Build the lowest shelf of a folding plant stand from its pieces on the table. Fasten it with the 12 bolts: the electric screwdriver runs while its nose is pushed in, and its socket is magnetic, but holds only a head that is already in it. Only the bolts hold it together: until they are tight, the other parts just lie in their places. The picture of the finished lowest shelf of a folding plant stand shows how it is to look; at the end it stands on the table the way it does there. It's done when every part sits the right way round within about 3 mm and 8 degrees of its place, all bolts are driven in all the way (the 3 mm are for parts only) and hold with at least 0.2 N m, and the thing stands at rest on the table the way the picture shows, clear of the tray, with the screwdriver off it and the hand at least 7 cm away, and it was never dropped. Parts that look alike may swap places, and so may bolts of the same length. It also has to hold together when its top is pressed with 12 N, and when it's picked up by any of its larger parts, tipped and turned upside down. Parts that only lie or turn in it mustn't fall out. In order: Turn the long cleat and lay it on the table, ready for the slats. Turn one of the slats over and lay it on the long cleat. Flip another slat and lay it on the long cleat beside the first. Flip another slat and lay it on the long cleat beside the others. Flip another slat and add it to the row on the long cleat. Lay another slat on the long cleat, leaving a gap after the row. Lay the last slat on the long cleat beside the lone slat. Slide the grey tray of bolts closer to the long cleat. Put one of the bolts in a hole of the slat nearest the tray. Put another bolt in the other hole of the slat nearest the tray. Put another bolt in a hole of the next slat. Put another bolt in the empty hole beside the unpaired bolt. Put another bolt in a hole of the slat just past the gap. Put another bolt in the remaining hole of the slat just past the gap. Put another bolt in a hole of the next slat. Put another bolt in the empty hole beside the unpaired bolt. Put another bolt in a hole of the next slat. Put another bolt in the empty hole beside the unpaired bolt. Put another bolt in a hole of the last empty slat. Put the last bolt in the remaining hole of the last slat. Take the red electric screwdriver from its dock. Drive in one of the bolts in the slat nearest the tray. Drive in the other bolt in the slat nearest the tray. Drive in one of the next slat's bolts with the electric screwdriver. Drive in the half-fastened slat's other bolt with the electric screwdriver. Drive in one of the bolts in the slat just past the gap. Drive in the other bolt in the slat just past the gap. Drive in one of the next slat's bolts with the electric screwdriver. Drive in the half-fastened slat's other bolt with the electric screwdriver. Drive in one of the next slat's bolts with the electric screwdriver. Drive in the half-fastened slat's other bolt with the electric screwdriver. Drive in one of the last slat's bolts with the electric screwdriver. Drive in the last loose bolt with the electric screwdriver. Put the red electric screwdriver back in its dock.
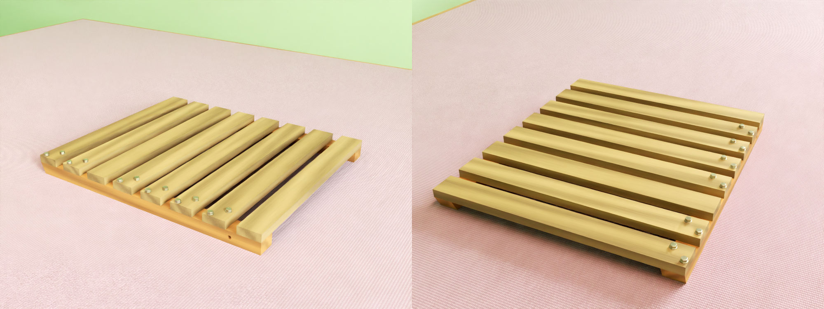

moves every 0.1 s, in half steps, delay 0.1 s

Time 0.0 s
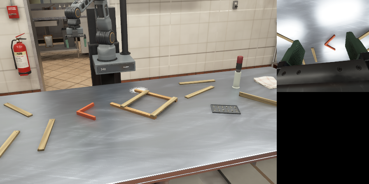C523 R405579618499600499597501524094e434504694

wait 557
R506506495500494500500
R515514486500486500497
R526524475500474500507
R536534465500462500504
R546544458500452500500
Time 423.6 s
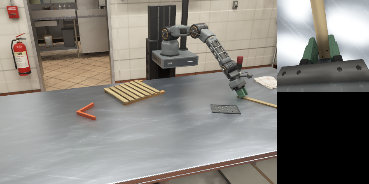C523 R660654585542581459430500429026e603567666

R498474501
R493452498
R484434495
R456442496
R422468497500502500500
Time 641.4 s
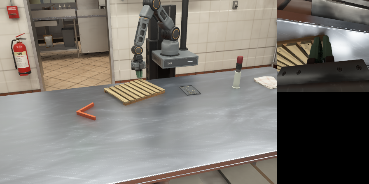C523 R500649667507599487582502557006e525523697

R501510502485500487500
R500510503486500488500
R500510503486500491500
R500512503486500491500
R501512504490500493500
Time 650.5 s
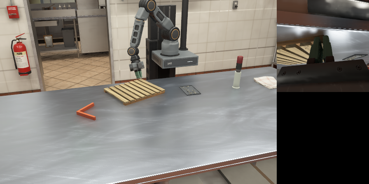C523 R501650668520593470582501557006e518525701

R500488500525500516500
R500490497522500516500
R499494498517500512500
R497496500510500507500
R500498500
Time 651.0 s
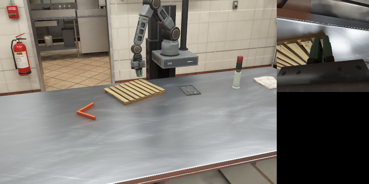C523 R500647667508599486582501557006e525522699

R500500500501500502500
hold
hold
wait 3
R501498502
R500484503
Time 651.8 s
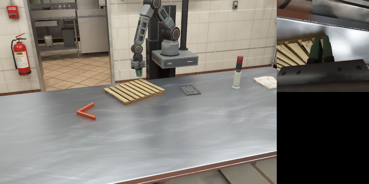C523 R500647667507599488582502557006e526522698

R501470502501498502500
R520472480512486509500
R541482451521474517500
R558490431525466523500
R565494427525464526500
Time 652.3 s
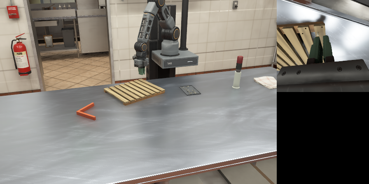C523 R506641660499600498573502568006e533519697

R572496427523464527500
R578496428522464529500
R582496432520464530500
R585498437516466531500
R587498443514466532500
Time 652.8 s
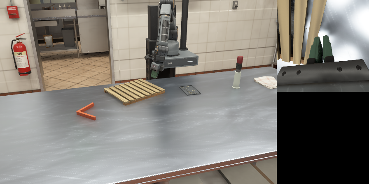C523 R527640641471595514546501589006e551522682

R589496452513466533500
R591498458512466531500
R595502460509466531500
R598508463506466534500
R600510469503466533500
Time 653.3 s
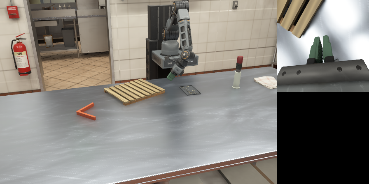C523 R552640629441580509515501599006e572530674

R602514472502468532500
R601516478500470530500
R593514484499472528500
R579512488498474524500
R554516491498482517500
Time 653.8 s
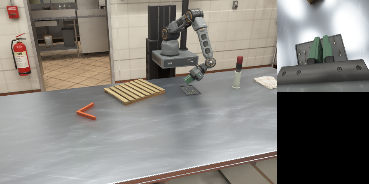C523 R579643623420560489487500599006e594543671

R532522496497490510500
R514524499
R503522500500498500500
R500522500
R501522502
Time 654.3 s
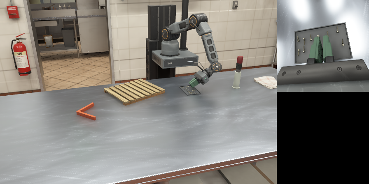C523 R585649622418554483480500598006e602551671

R501514502
hold
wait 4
R500500500501500502514
R500500500501500502507
R500500500500500500500
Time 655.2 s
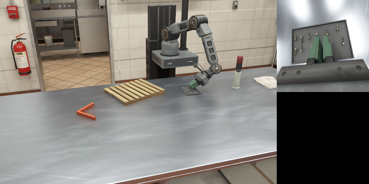C523 R585651622418554483480500598006e602553670

hold
hold
hold
hold
hold
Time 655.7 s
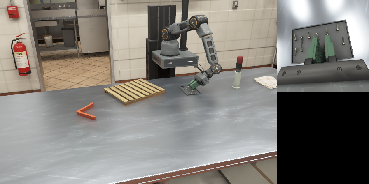C523 R585651622418554483480500598013e602553670

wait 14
R503496500
R508488501
R518484504
R530488507
R539492508
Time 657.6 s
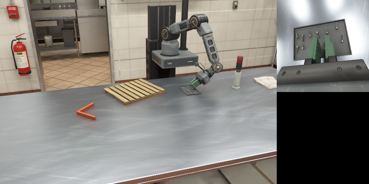C523 R588649623418554483480500598013e603552671

R540496507
R535498506
R528498507
R518498504
hold
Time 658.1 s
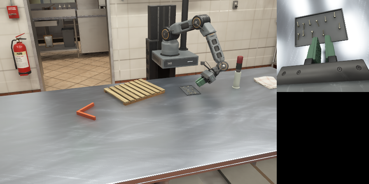C523 R597648625418554483480500598013e608553674

hold
hold
R500500500
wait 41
R494500499
R480502497
R465504494500502500500
R454504490
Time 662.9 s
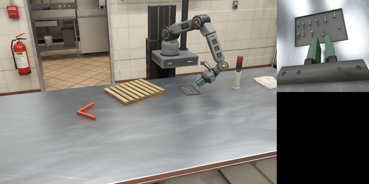C523 R596648625418554483480500598013e607553673

R456506488500502500500
R467510493
R482514496
R493516500
R500512500
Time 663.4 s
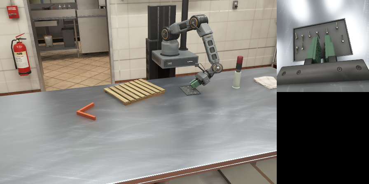C523 R586650623417554484481500598013e603553670

R502506499
hold
hold
R498500501500500500487
hold
hold
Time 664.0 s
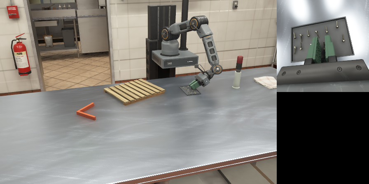C523 R586652623417554484481500598013e603554670

hold
hold
hold
hold
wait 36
R503488500
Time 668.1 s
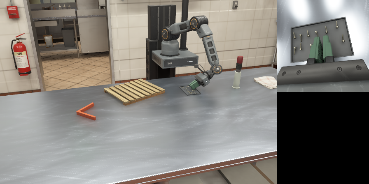C523 R586652623417554484481500598006e603554670

R503472500
R497454502500502497500
R486442505501506494500
R456452508502516486500
R422474510502526476500
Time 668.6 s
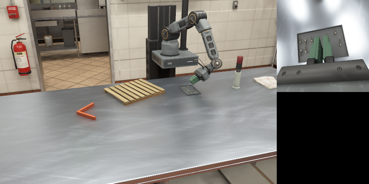C523 R584642623419557487484500599006e601547672

R400492511502530470500
R395496515501532469500
R397496521497532467500
R397496524496532468500
R399500529494532466500
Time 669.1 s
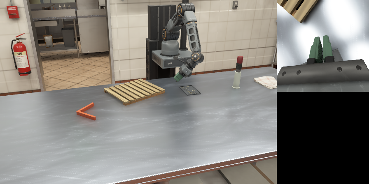C523 R558639628438578507513501599006e580534672

R401504535493532468500
R404504543490532467500
R408502548488532469500
R412502553485534471500
R415502557482534471500
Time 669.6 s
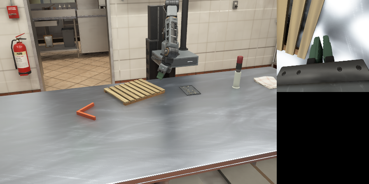C523 R532640638468593514543501591006e558525678

R422502562482534471500
R423502567481534472500
R425502570477536473500
R432502575475536474500
R440508573476532478500
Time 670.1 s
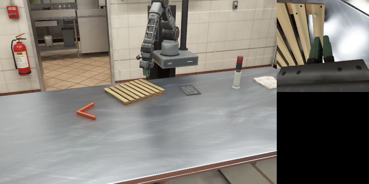C523 R510641656496600501570502571006e539519691

R446514564478528481500
R465522540486520488500
R487528515494508495500
R502524499
hold
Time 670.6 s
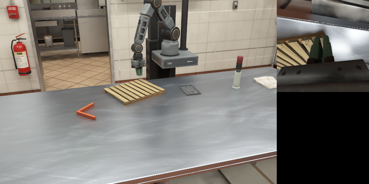C523 R501646668507599488582502557006e527520699

hold
hold
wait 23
R500504500
R500510500
R499512498
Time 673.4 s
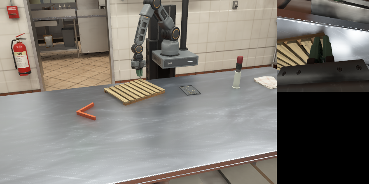C523 R501647667506599488582502557006e526521698

R499510498
R500508500
hold
hold
hold
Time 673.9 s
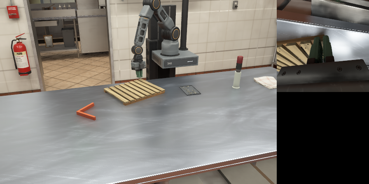C523 R501649667507599487582502557006e525523698

R502506499
hold
hold
hold
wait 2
R502508499495500496500
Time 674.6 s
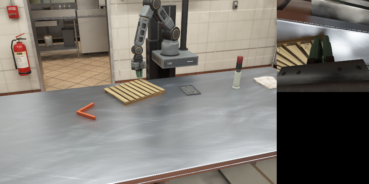C523 R501649667506599488582502557006e525523697

R500510500488500491500
R500510500486500488500
R500510503486500488500
R500512503484500489500
R500512503484500489500
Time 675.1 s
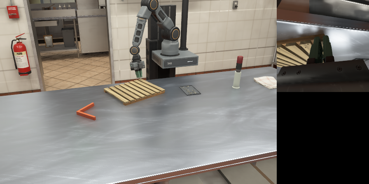C523 R500649667515596475582501557006e521524700

R501514504490500493500
R501514504496500495500
R502516503500500497500
R502516503502500499500
hold
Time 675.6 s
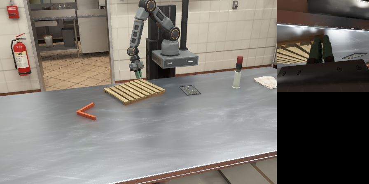C523 R500650668521592467582501557006e517526702

hold
R501512502
hold
hold
hold
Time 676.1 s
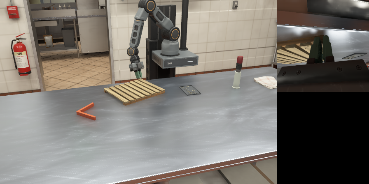C523 R500651668522592467582501557006e517527702

hold
R501504502
R501496502505500504500
R503490500509500506500
R503486500512500509500
